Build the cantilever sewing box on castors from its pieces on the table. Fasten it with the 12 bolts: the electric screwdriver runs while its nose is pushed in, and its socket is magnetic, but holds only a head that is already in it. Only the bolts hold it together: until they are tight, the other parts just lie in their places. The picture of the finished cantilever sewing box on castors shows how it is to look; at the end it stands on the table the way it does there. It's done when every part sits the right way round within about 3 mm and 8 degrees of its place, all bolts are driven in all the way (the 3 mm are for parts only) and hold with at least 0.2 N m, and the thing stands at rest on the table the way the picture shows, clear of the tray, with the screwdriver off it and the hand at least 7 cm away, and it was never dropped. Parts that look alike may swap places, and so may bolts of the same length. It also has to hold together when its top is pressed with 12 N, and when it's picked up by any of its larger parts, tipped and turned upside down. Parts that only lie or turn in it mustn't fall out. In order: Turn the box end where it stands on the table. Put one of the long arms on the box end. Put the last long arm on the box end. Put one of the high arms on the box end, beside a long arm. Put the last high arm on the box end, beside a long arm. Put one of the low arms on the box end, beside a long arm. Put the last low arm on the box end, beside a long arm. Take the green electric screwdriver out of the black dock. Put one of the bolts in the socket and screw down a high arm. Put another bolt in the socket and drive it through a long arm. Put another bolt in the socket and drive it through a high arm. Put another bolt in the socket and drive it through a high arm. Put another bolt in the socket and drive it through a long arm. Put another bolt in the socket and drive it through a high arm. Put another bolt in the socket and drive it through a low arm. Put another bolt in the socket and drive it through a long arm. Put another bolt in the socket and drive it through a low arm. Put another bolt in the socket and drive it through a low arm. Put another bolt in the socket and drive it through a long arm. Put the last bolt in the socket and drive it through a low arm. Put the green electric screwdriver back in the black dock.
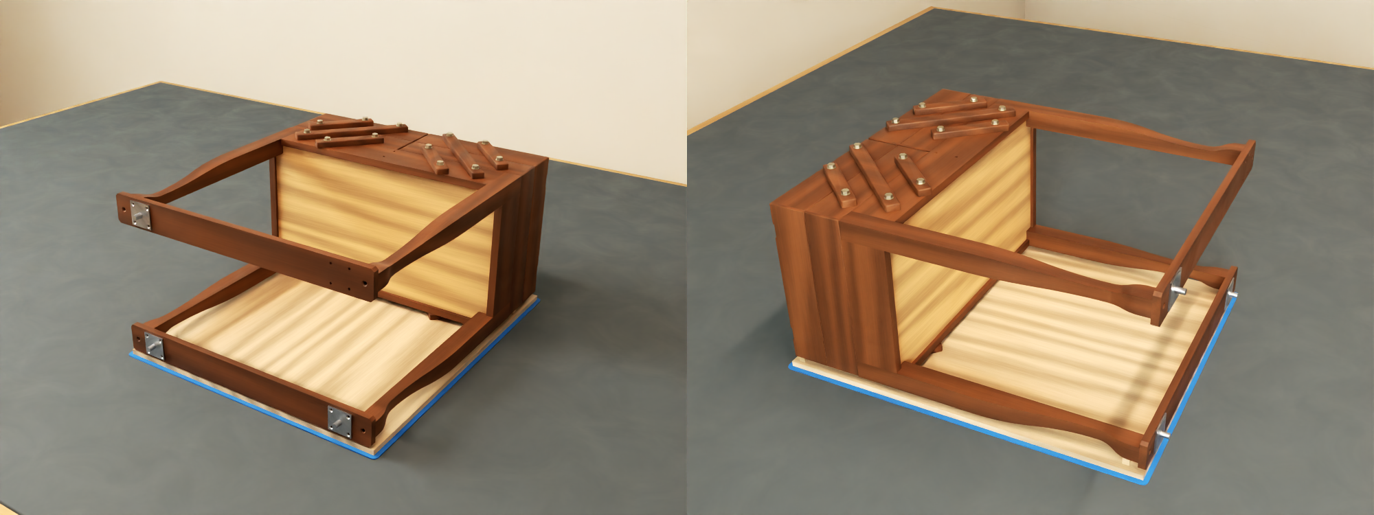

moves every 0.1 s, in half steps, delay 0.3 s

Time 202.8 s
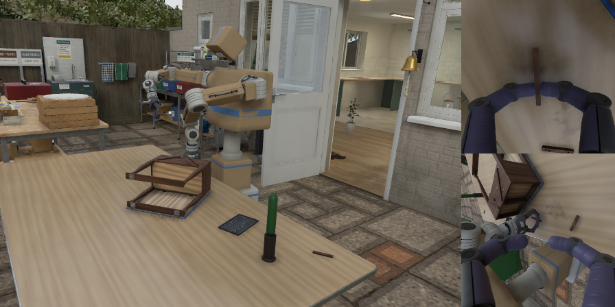C515 R401588731532570437469571563023t500480630i500520631e404528826 L454655687501600500409501458000t500508629i500492629e464549648

L503508499t500495497i500509494
L503504499t500498499i500504498
L503500499t500501500i500499500
Lt500503500i500497500
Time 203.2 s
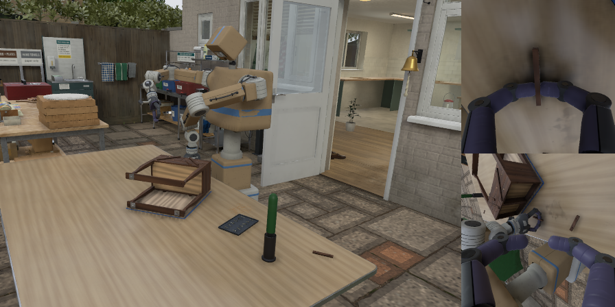C515 R401588731532570437469571563023t500480630i500520631e404528826 L454658687501600500409501457000t500508629i500492629e465553647

Lt500505500i500496500
Li500496500
Lt500503500
Lt500502500i500498501
